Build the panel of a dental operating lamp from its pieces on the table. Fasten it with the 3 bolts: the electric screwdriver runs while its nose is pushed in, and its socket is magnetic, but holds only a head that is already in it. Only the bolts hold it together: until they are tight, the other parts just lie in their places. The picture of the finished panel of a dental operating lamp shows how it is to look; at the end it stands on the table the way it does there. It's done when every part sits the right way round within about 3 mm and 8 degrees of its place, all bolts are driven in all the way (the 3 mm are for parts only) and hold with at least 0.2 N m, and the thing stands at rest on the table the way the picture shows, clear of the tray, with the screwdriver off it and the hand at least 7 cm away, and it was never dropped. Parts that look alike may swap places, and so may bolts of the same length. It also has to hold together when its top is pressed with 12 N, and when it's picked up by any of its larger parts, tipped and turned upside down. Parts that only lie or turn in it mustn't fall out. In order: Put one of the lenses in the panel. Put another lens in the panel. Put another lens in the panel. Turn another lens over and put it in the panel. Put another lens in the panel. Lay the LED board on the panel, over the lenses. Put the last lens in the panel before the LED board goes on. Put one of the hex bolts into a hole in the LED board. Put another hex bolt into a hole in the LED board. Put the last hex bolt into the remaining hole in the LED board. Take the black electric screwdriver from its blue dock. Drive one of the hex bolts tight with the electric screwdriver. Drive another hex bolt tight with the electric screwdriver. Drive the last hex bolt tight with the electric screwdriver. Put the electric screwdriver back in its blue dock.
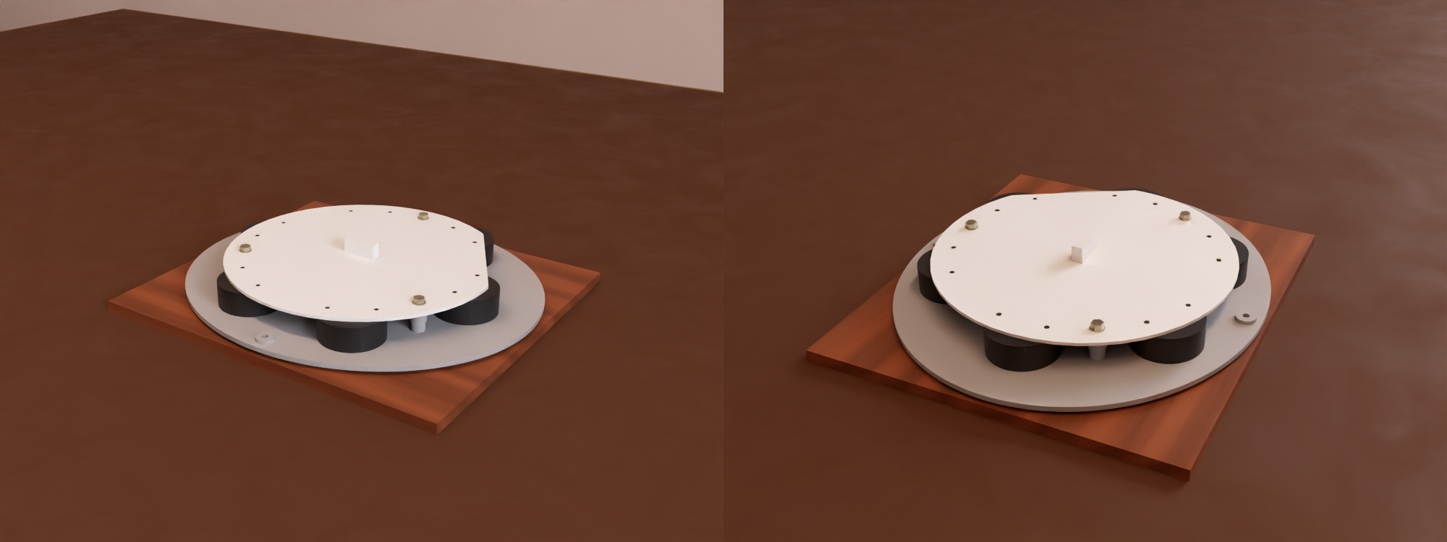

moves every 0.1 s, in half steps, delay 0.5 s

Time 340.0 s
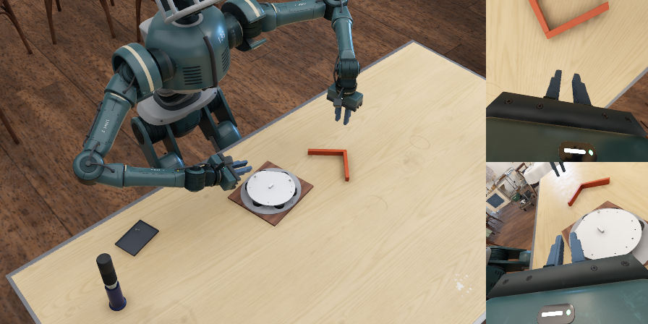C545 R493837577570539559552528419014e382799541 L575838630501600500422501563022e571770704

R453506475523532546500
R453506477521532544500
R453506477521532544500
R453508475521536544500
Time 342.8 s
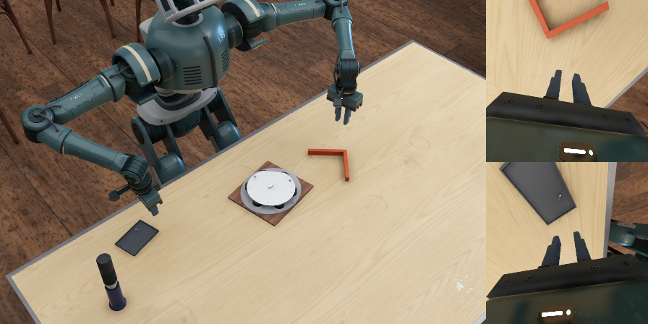C545 R421844538505598517443489581026e351771557 L575838630501600500422501563022e571770704

R487530493496514504500
R494524499
R500516500
hold
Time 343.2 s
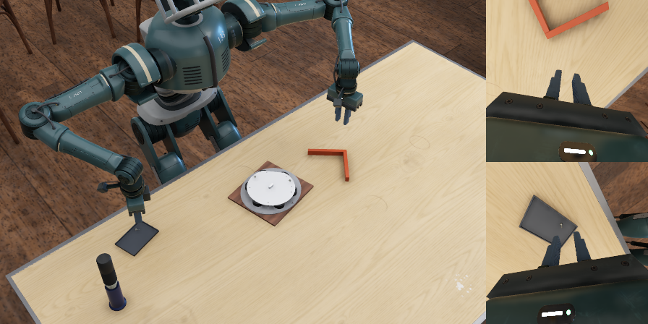C545 R411845533494599509479490597026e349770559 L575838630501600500422501563022e571770704

hold
hold
hold
hold
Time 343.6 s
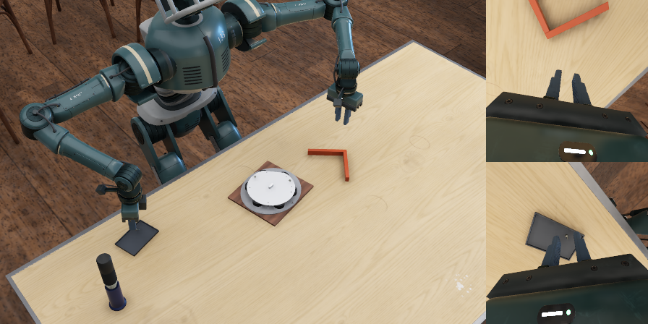C545 R408851531490599506492493599026e349770558 L575838630501600500422501563022e571770704

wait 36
R500502500498500502485
R500508500
R498514500500500502500
R498520500500500502500
R498522500500500502500
R500518500
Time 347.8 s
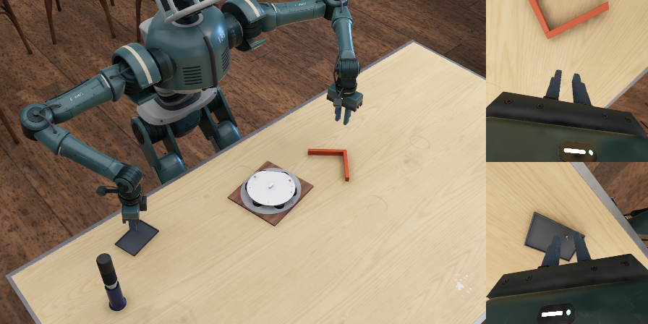C545 R408852531490599506491493599026e350770558 L575838630501600500422501563022e571770704

R500512500
R500508500
hold
R500504500500500500489
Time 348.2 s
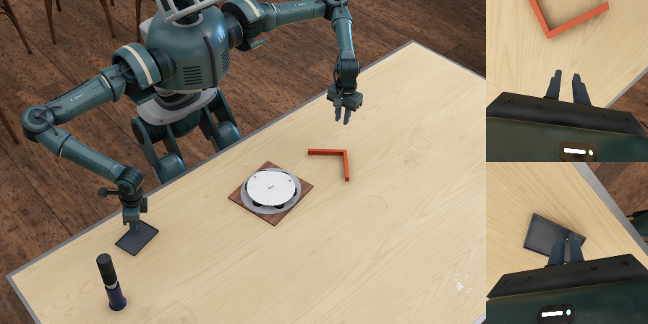C545 R407855531489599506492493599011e351771557 L575838630501600500422501563022e571770704

hold
hold
hold
hold
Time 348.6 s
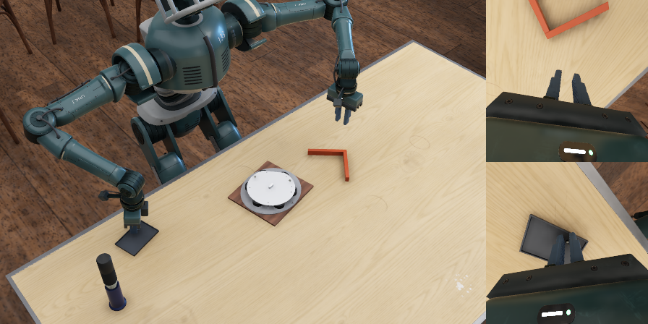C545 R407858531488599506492493599011e351772556 L575838630501600500422501563022e571770704

hold
hold
hold
hold
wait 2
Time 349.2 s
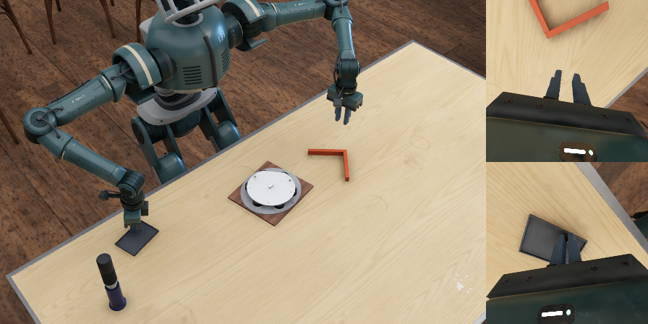C545 R407858532488599506492493599006e352772556 L575838630501600500422501563022e571770704

R500504498
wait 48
R500502500
R500494500
R500482500
R500466500
R502454500500498500500
R506450501502492498500
R517456504505484493500
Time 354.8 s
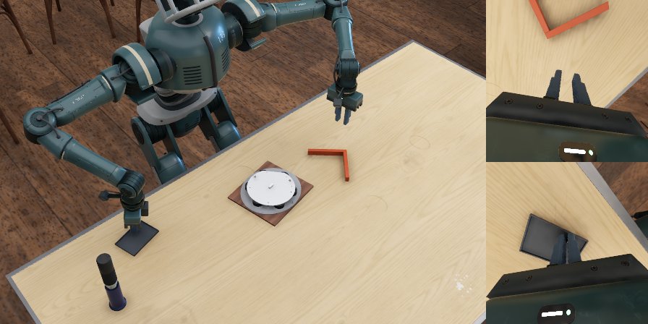C545 R407858531488599506492493599006e352772556 L575838630501600500422501563022e571770704

R529468507509472489500
R539482508513462487500
R547492509514452480500
R551498511512448477500
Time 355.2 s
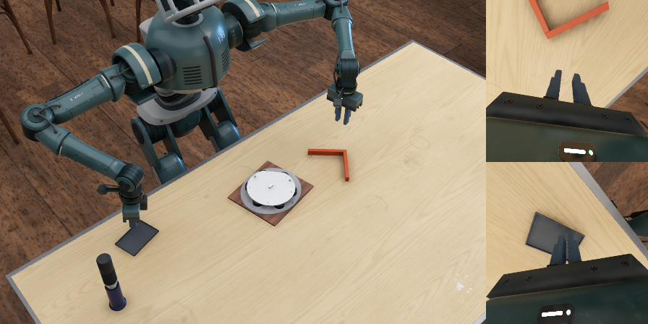C545 R408849531489599506490493599006e350771558 L575838630501600500422501563022e571770704

R554498512509448475500
R554498512509448475500
R556498512509446473500
R556500512507446471500
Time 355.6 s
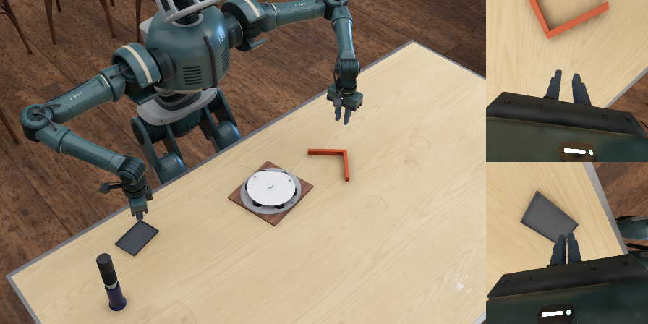C545 R413843533494599510471489595006e350770557 L575838630501600500422501563022e571770704

R554500512503448472500
R554498512503448470500
R554496512501450468500
R554496512498450466500
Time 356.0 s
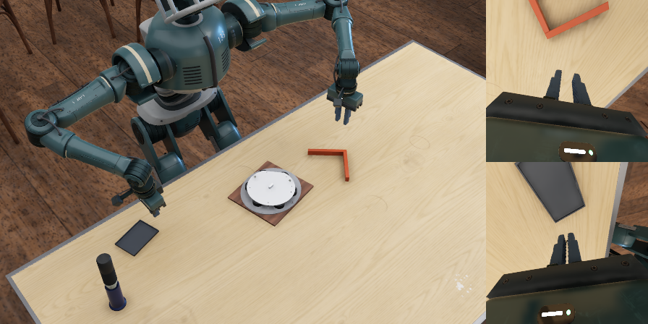C545 R425843535506598518434490575006e354772554 L575838630501600500422501563022e571770704

R552496513498450466500
R551496511496450466500e522506484
R551496511494452464500
R553496510492454463500
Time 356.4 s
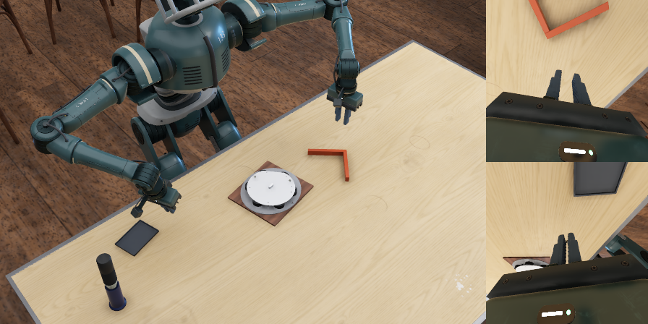C545 R438842538520594528408508538006e358775550 L575838630501600500422501563022e571770704

R554498512492454463500
R554496512490454461500
R551496511488458461500
R551496511488458459500
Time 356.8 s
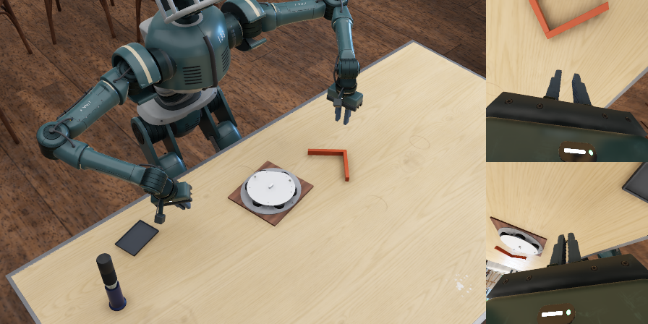C545 R450841541531588536406533502006e363777546 L575838630501600500422501563022e571770704

R551496511485458457500
R553496510483460458500
R554494512483462458500
R552496513483464456500
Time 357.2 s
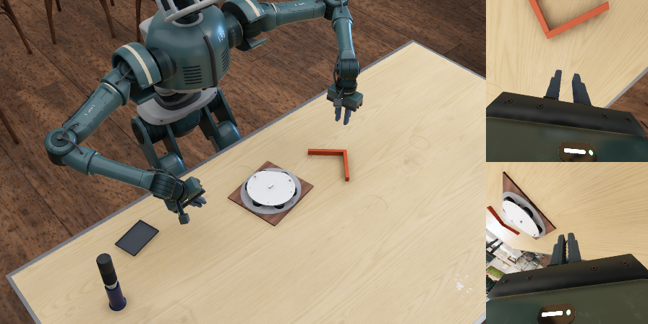C545 R460841543540581543421554472006e368781543 L575838630501600500422501563022e571770704

R551496511481466456500
R551496511479466454500
R551494511477468454500e530526495
R551494511477470454500
